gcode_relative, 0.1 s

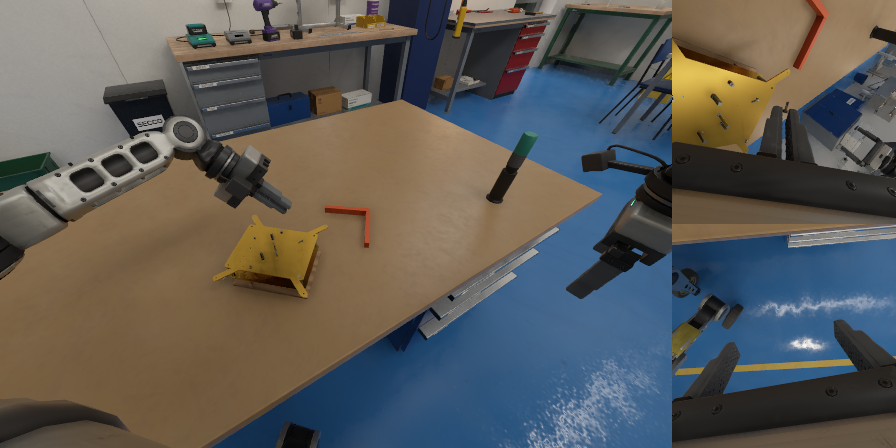R 423 -300 194, 0 0 -100, 79 -61 0, 108. L 482 221 157, 14 -70 -70, 29 -64 71, 6. Base. Head 14 45. Camera 119 19 503, 69 17 -71, 24 -97 0

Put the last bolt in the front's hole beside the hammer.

T2 G91 G1 X0.2 Y4.9 Z-1.6 A-1.7 B2.6 C2.5 S0.4
